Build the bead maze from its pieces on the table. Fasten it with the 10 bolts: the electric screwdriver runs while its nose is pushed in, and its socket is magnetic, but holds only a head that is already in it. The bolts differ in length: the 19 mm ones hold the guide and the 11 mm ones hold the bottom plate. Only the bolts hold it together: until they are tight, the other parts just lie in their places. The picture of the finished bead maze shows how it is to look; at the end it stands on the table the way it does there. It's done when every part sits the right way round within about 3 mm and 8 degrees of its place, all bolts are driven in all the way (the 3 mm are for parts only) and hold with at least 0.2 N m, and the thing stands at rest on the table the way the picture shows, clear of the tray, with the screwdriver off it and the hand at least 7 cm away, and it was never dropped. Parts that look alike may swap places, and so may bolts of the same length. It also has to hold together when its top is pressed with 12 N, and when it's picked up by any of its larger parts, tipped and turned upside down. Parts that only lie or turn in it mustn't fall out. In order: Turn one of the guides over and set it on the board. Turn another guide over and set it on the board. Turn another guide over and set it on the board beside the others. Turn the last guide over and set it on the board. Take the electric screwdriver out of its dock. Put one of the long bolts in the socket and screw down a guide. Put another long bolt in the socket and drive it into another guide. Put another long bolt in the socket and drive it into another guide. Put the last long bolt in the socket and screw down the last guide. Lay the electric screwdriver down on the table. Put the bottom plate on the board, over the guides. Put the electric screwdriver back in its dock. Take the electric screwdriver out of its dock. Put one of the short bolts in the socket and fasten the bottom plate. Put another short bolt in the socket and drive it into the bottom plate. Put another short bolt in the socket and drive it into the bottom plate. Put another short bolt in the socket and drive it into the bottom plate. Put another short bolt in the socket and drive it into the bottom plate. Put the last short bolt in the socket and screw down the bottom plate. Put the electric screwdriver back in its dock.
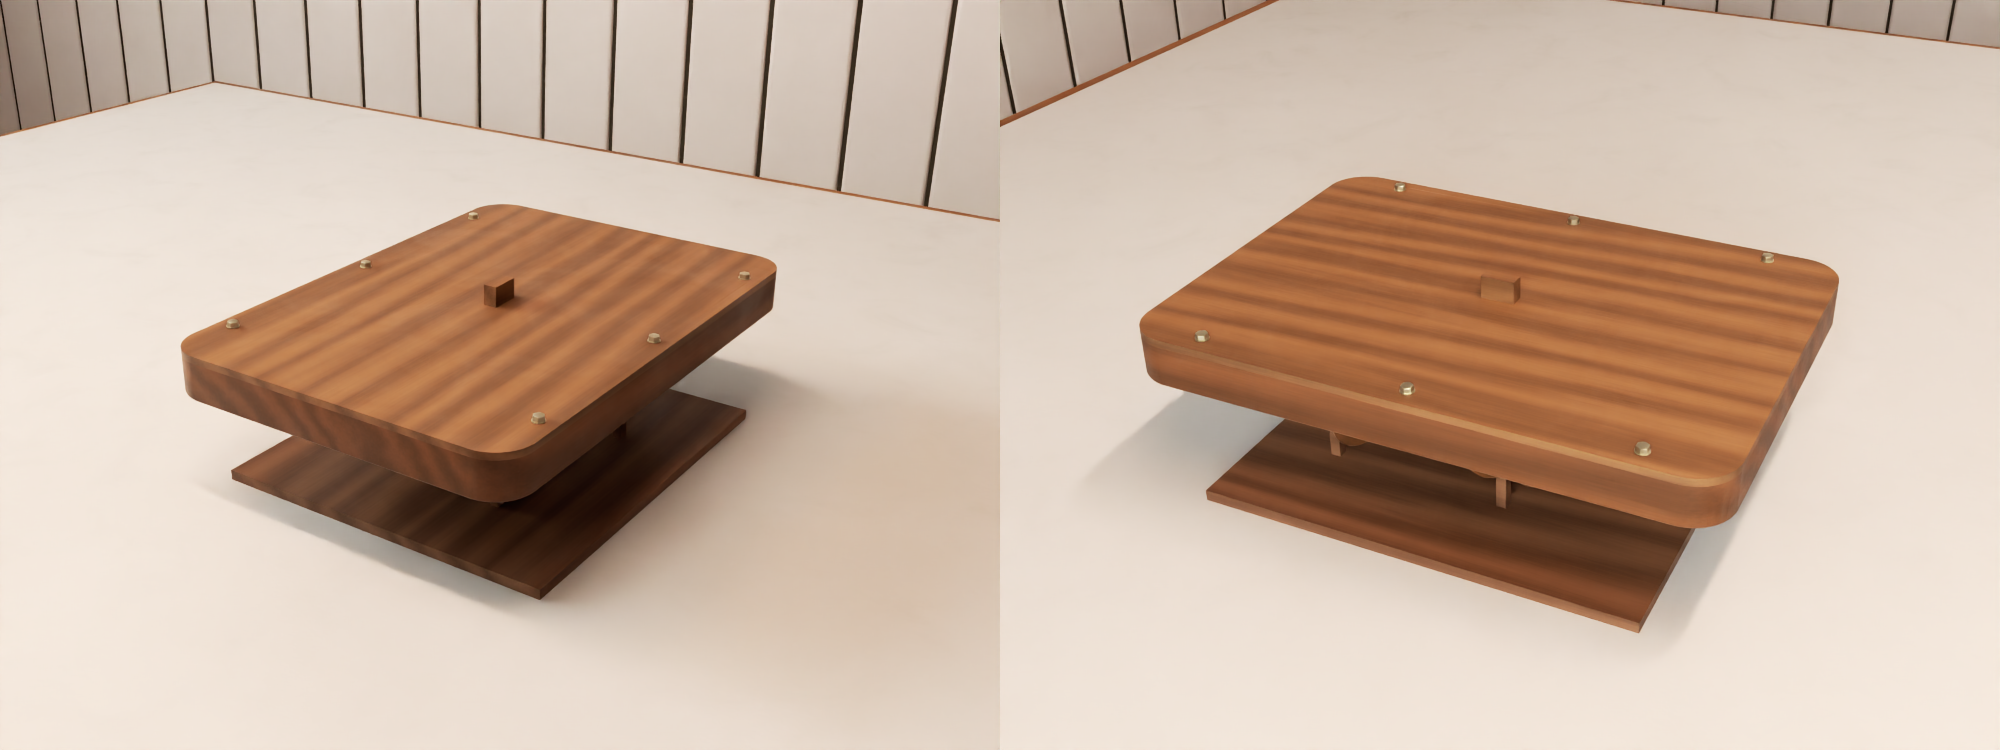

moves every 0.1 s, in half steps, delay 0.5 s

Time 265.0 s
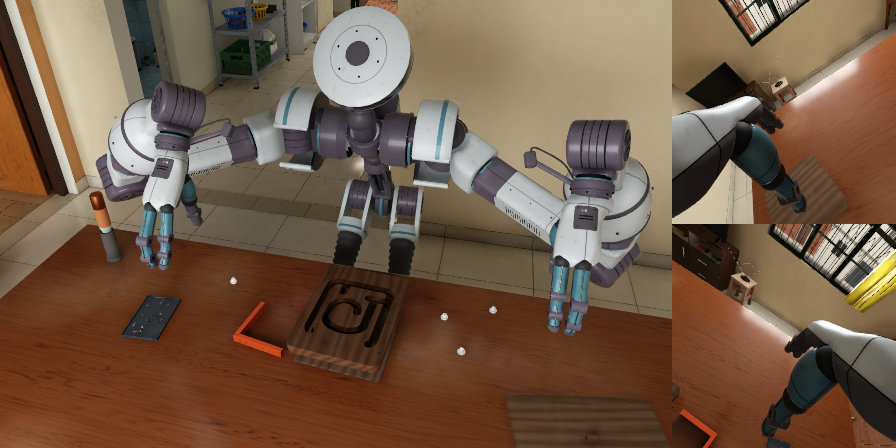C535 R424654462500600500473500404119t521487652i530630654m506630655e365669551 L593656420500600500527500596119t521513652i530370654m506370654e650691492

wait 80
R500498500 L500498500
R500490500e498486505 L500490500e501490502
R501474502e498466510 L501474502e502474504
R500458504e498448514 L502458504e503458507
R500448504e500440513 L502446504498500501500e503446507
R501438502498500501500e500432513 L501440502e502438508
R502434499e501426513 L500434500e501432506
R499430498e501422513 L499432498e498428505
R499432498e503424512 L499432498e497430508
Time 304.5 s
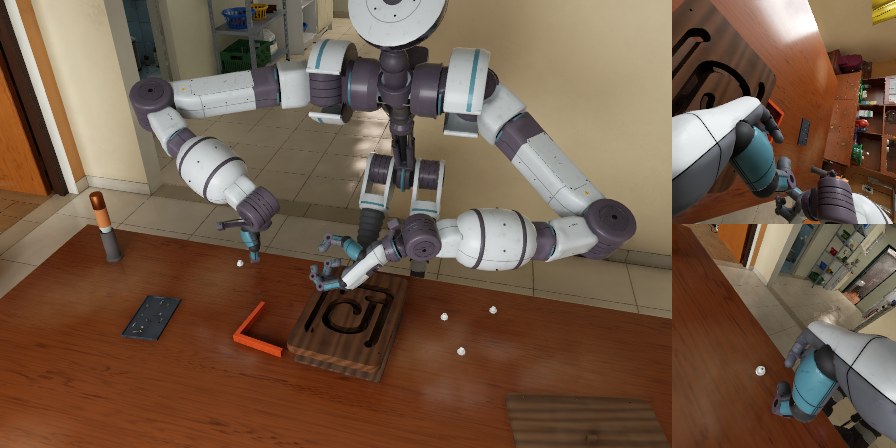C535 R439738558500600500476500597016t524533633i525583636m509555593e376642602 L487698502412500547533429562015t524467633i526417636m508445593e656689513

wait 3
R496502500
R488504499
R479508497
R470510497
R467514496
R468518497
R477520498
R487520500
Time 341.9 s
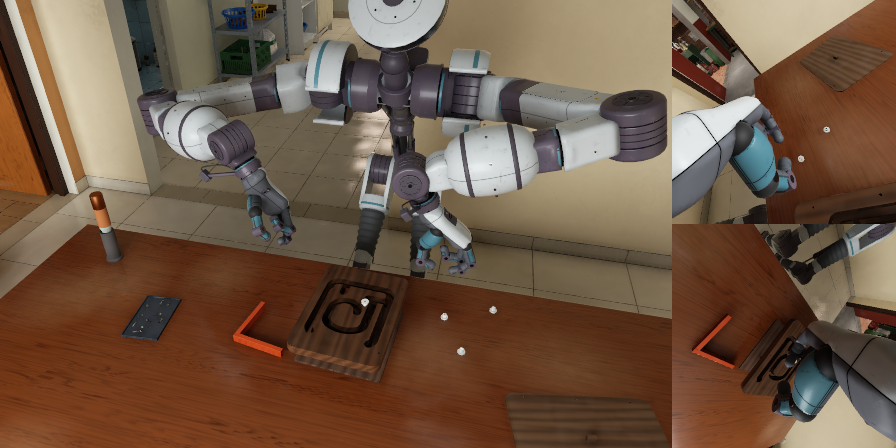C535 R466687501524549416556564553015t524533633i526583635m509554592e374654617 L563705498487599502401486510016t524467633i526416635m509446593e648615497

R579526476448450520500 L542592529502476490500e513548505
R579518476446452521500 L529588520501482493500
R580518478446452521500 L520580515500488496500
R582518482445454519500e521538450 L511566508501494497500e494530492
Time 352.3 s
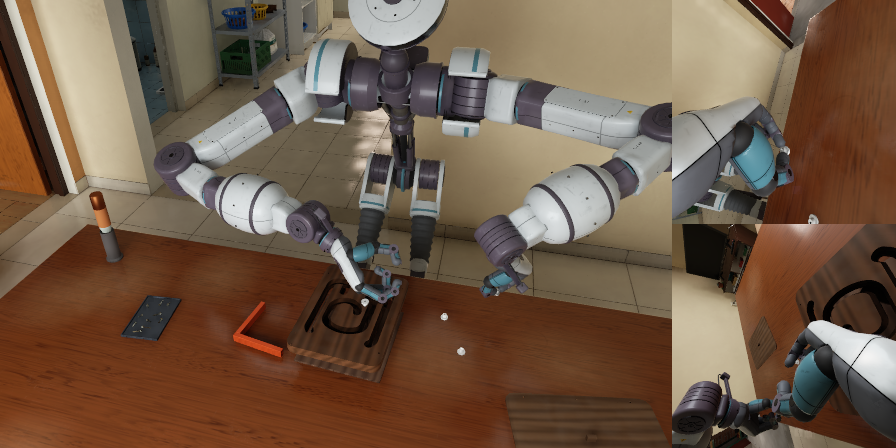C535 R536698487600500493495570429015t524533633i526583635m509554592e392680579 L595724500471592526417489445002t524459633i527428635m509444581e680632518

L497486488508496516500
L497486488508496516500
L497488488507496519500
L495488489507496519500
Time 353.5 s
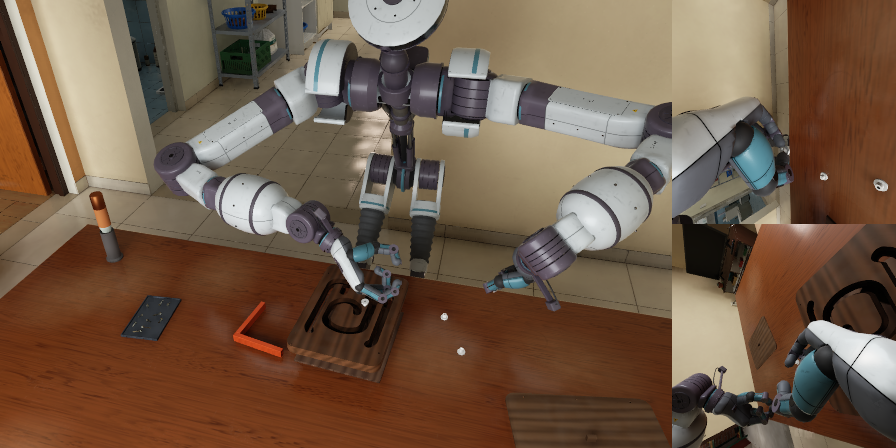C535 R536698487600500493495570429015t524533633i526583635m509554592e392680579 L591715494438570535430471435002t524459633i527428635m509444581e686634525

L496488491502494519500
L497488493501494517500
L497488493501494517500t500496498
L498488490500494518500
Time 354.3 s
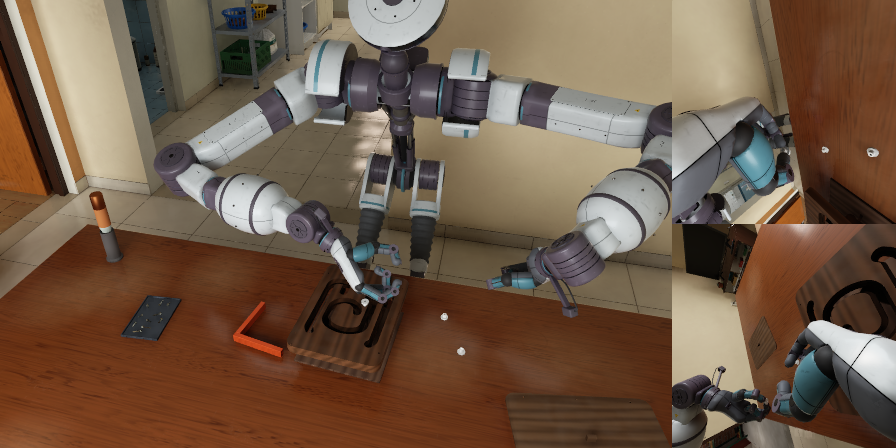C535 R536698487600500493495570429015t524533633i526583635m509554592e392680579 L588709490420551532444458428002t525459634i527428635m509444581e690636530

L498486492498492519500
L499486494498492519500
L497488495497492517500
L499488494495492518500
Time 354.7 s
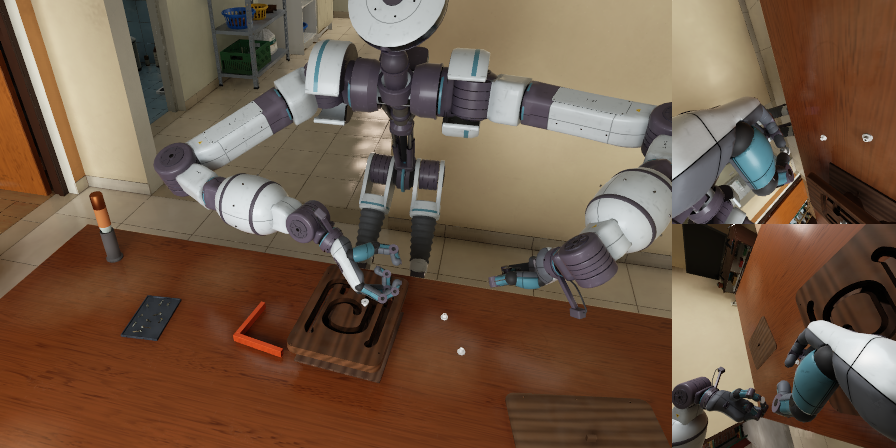C535 R536698487600500493495570429015t524533633i526583635m509554592e392680579 L587706488413541529453452426002t524459633i527428635m509444581e692637533

L498486492495492518500
L499486494495492518500
R508500498 L498486492495492518500
R521500497 L497486495493492519500
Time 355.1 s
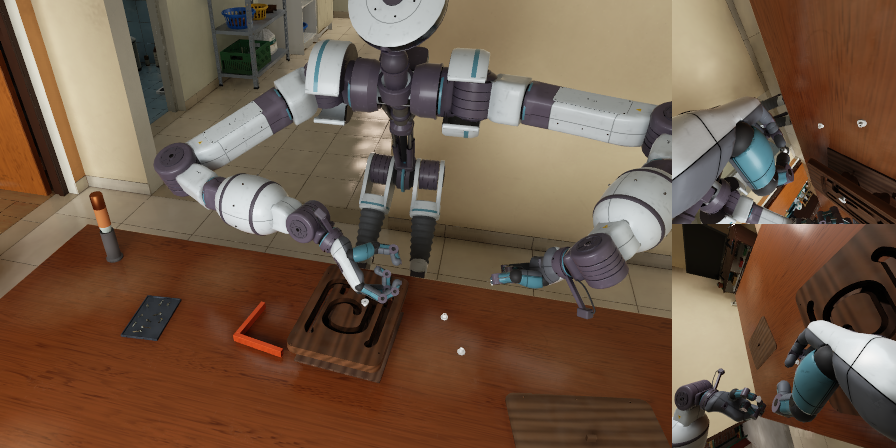C535 R536698487600500493495570429015t524533633i526583635m509554592e392680579 L587702486408530524463445425002t524459633i527428635m509444581e695638537

R542502496501498502500 L497486493493492519500
R564502494 L496486495492492517500
R581500493 L491488495494492516500
R588500494e562554444 L485490496495492513500
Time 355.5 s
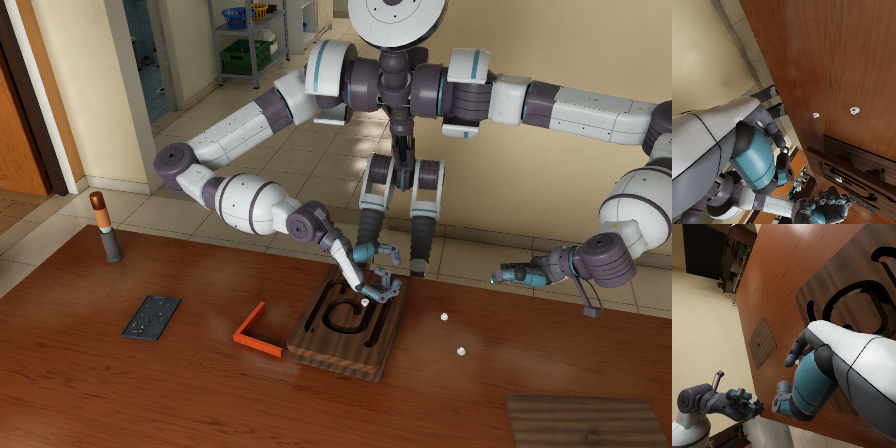C535 R536698487600500493495570429015t524533633i526583635m509554592e392680579 L586699485403519518474439425002t524459633i527428635m509444581e697639541

R584500496 L479492497494494511500e502498504
R573500497499502498500 L475494498495494509500
R558496497 L471494500496496506500
R546504498 L473500504
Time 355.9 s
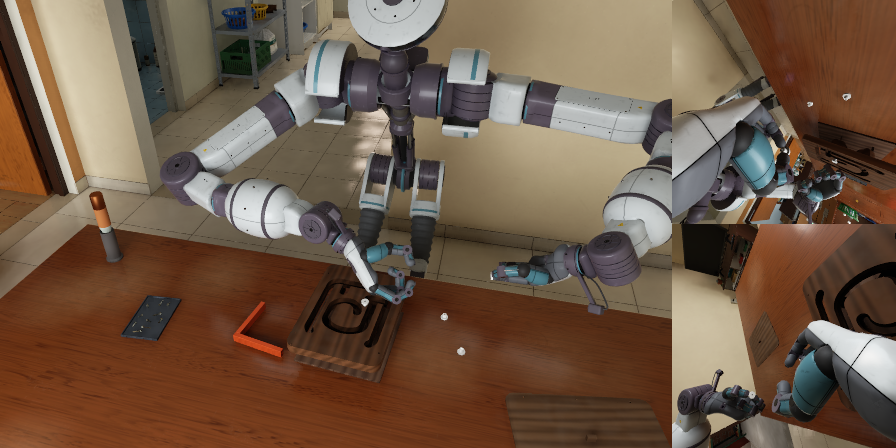C535 R546698486600501494495571429015t524533633i526583635m509554592e397684574 L585696483401508512486433428002t524459633i527428635m509444581e699640545

R532498498 L477498502
R522502499 L483500501
R511500499
R504500500
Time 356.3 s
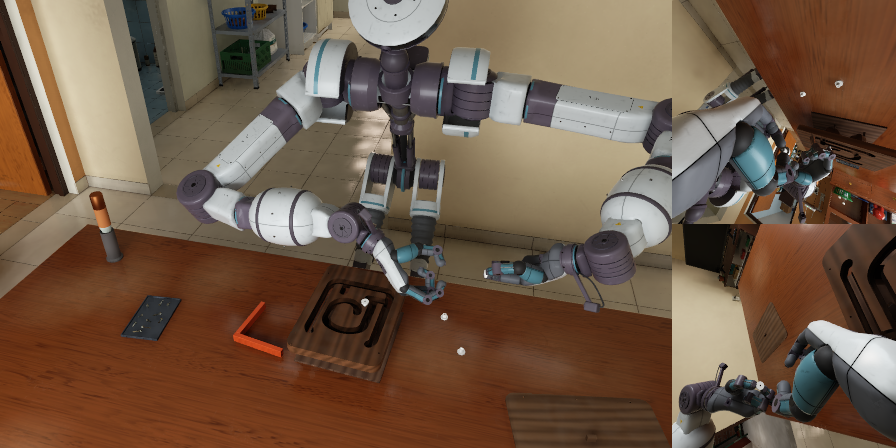C535 R562698485600500494495570429015t524533633i526583635m509554592e409693564 L580694482400501508494430429002t524459633i527428635m509444581e700640546

L500500500
hold
Lt501496499
hold
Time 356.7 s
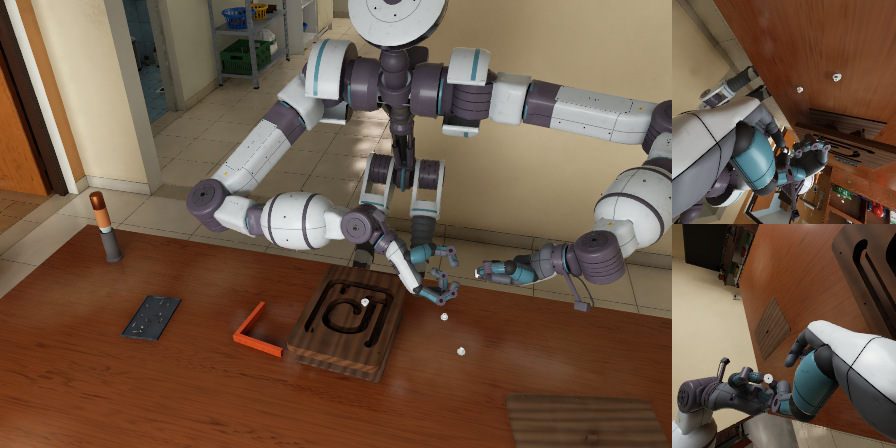C535 R568698485600500493495570429015t524533633i526583635m509554592e416698561 L576694483400500507495429430002t524459633i527428635m509444581e699640544

hold
hold
hold
hold
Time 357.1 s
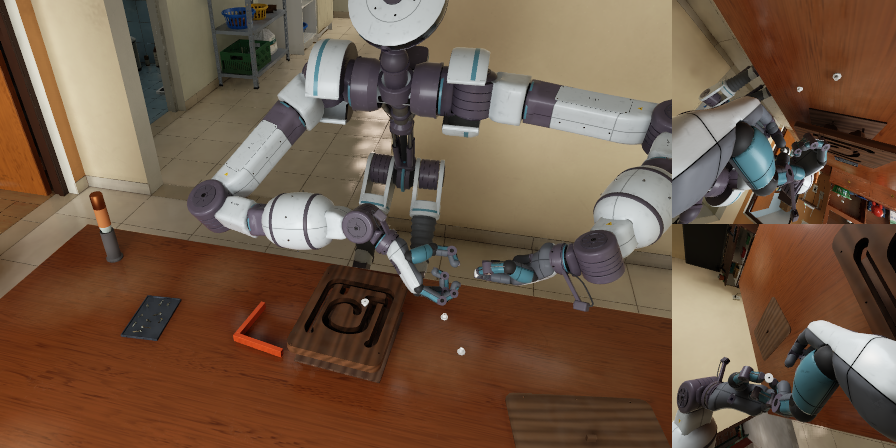C535 R569698485600500493495570429015t524533633i526583635m509554592e416699560 L576694483400500507495429430002t524459633i527428635m509444581e699640544

R503498496
R508494494
R516490488
R525486486
R529488486
R529492491
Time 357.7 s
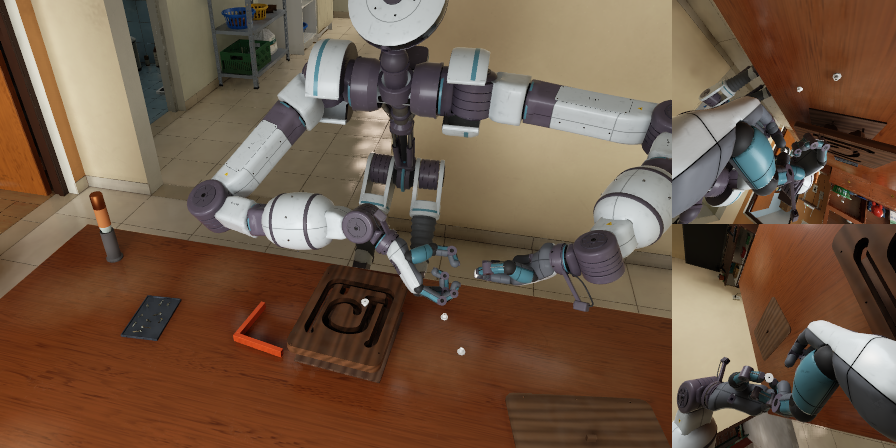C535 R569698485600500493495570429015t524533633i526583635m509554592e416699560 L576694483400500507495429430002t525459634i527428635m509444581e699640544

R522496496
R514498498
R509500500
hold
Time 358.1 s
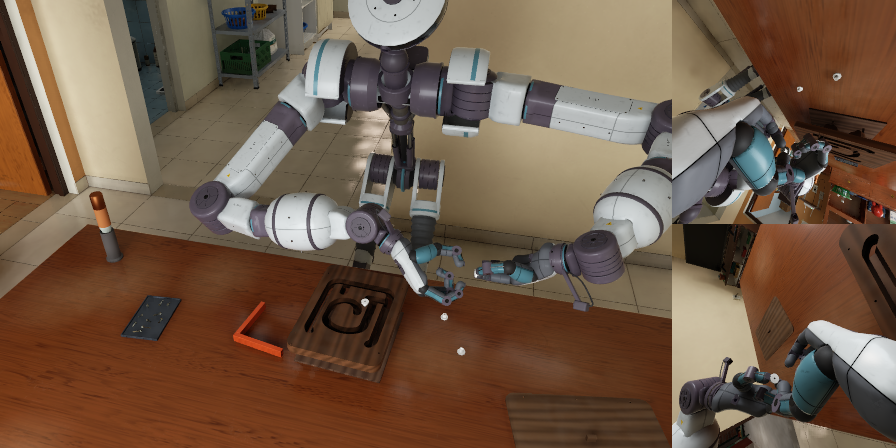C535 R572697483600500493495570429015t524533633i526583635m509554592e419698557 L576694483400500507495429430002t525459634i527428635m509444581e699640544

R502500499
hold
R500500500
Rt500502500i500499500
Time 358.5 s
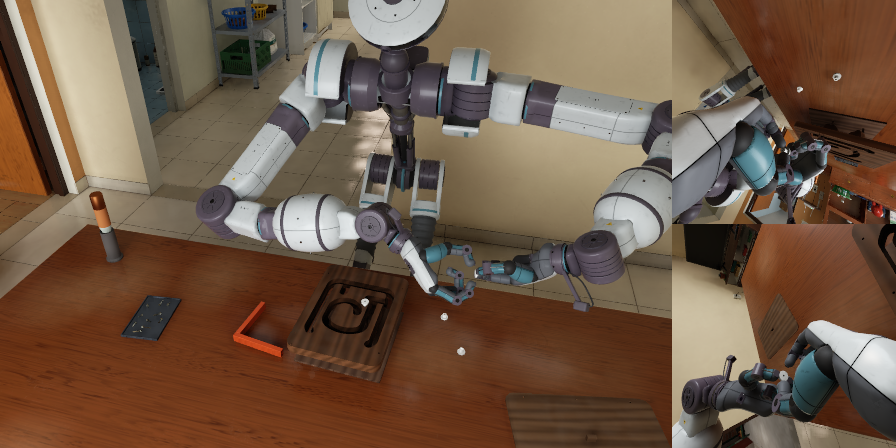C535 R576695482600500493495570429015t524533633i526583635m509554592e424700554 L576694483400500507495429430002t525459634i527428635m509444581e699640544

Rt500505500i501495500
hold
Ri500496500
hold
Rt500496500
Rt500499499i500498499m500500499 Lt500496498
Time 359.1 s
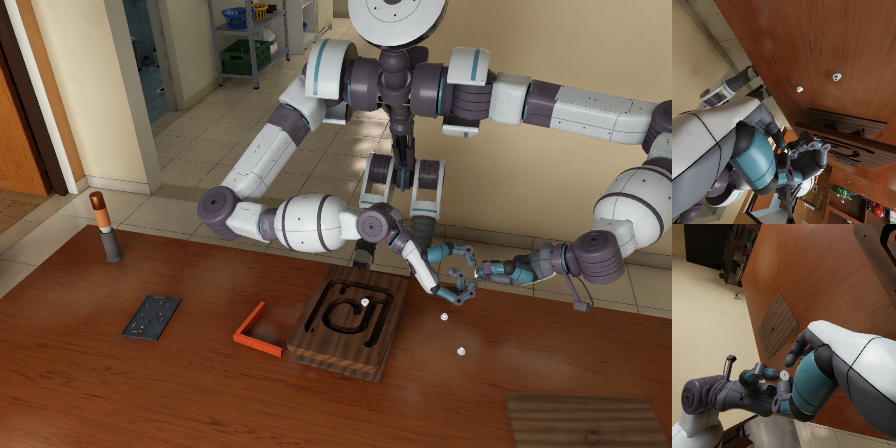C535 R577695482600500493495570429014t524534633i526583635m509554592e424700554 L576694483400500507495429430002t525459634i527428635m509444581e699640544

Rt500501499i500497499m500499496
hold
Rt500502499i500498499m500500496
Rt500501500i500498500m500500496
Rt500502500i500498500m500500496
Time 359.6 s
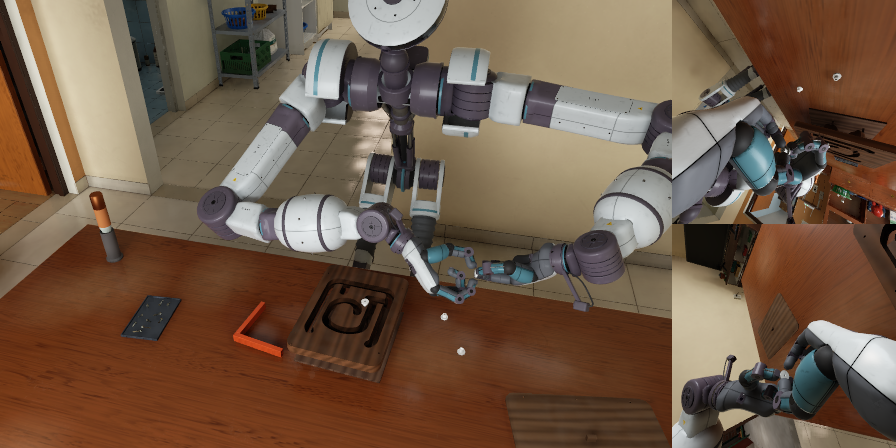C535 R577695482600500493495570429009t524536633i526578635m509554592e424700554 L576694483400500507495429430002t525459634i527428635m509444581e699640544

Ri500498500m500500496
Rt500502500i500498500m500500497
Rt500502500i500498500m500501497
Rt500502500i500497500
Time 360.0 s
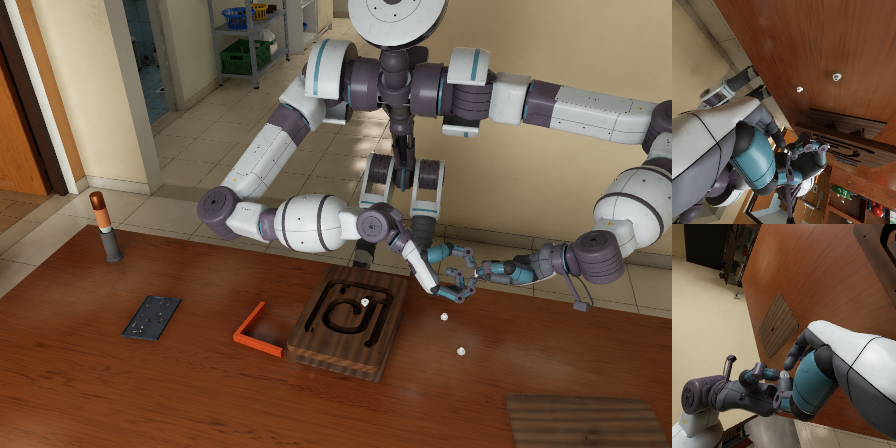C535 R577695482600500493495570429006t524539632i527575634m509554588e424700554 L576694483400500507495429430002t525459634i527428635m509444581e699640544

Rt500502500m500501498
Rt500503499m500501499
Ri500497499 Lt501496498
Ri501496499
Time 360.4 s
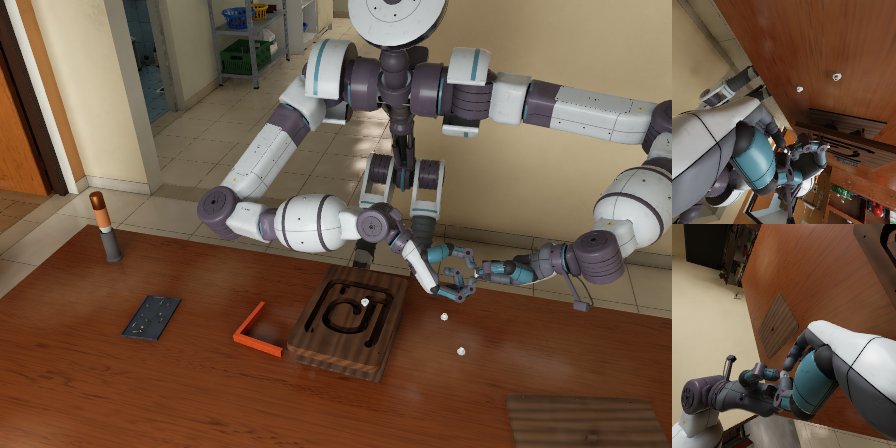C535 R577695482600500493495570429003t524540632i527573634m509554583e424700554 L576694483400500507495429430002t524459634i527428635m509444581e699640544

hold
hold
hold
hold
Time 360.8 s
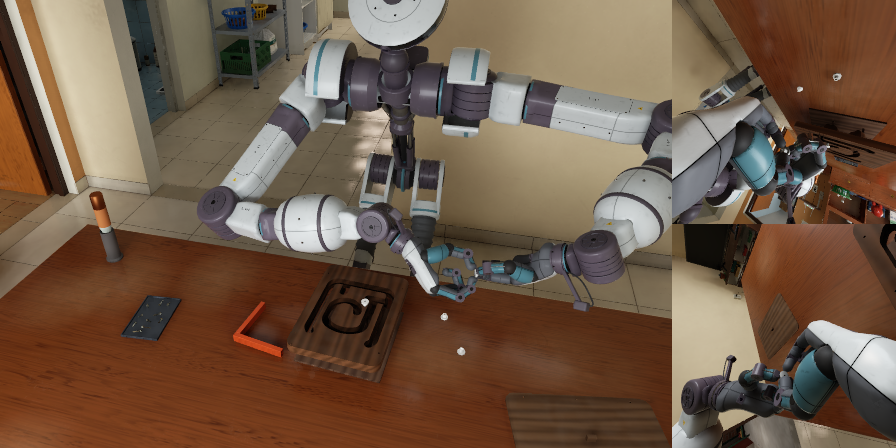C535 R577695482600500493495570429003t524541633i527573635m509555581e424700554 L576694483400500507495429430002t524459634i527428635m509444581e699640544

hold
hold
Lt500498499i500502499
Lt500501500i500499500
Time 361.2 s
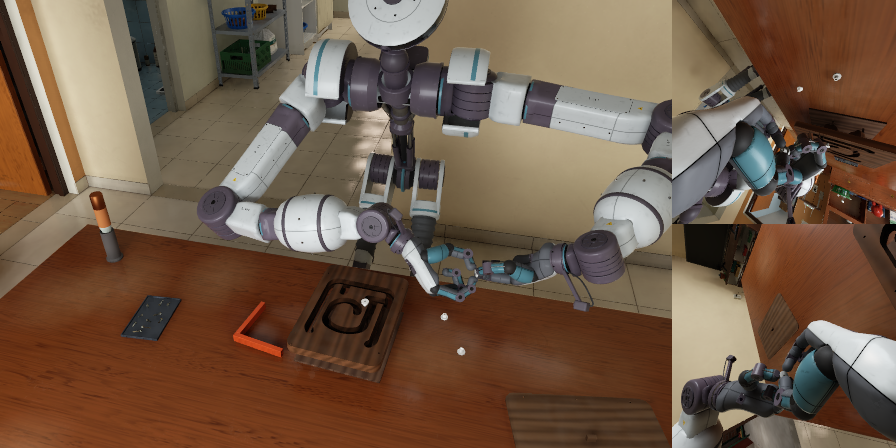C535 R577695482600500493495570429003t524541633i527573636m509555581e424700554 L576694483400500507495429430002t525459634i527428635m509444581e699640544

Ri500496498
Lt500501500
Lt500502500i500498500
Lt500502500i500498500
Lt500505500i499494500m500500502
Lt500507500i499491500m500501506
Lt500505500m500501509
Lt500502500i499496500m500501508
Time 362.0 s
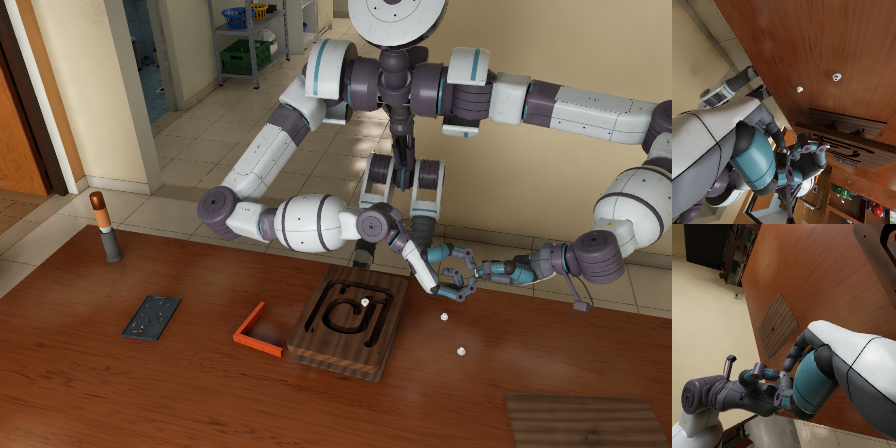C535 R577695482600500493495570429003t524541633i527572636m509555581e424700554 L576694483400500507495429430004t524460634i527427635m509444581e699640544

Lm500500506
hold
hold
Lm500500501
hold
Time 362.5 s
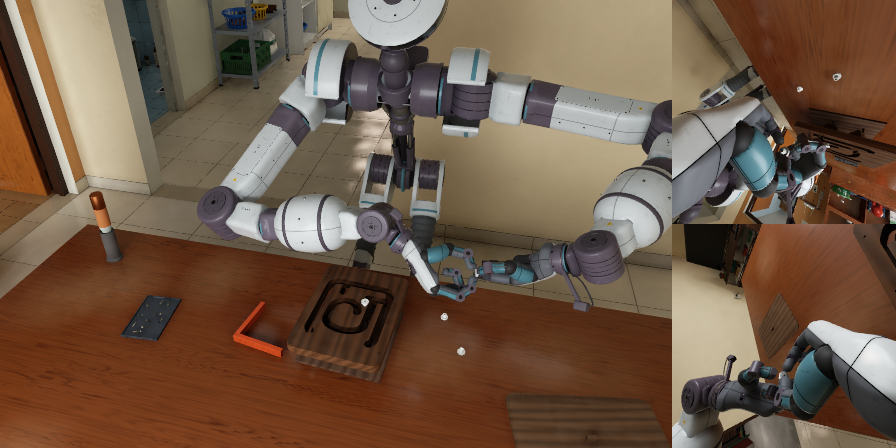C535 R577695482600500493495570429003t524541633i527572636m509555581e424700554 L576694483400500507495429430014t524466634i526418635m509446586e699640544

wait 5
Rt501503500
hold
hold
Rt500504499i501496498
R496500500
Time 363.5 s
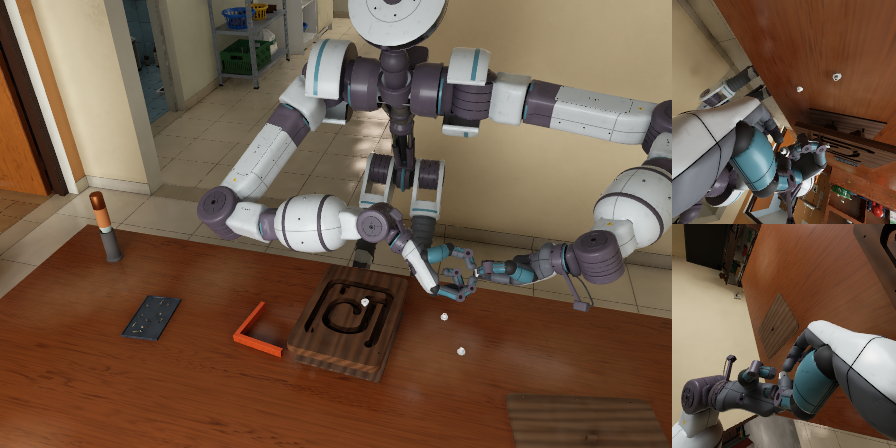C535 R577695482600500493495570429003t524541633i527572636m509555581e424700554 L576694483400500507495429430014t524466634i526418635m509446593e699640544

R491500500501500502500
R487500500
R487500500502500504500t500505498
R485502501505500506500
